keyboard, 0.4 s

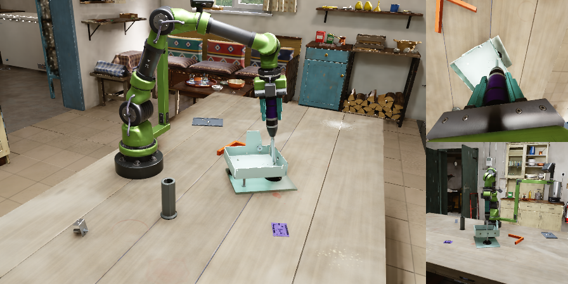R 200 363 1029, 15 99 2, 98 -15 -15, 37. Camera 1361, 2 41 91, 100 -4 0

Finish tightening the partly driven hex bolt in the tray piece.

> f5 w1 x37
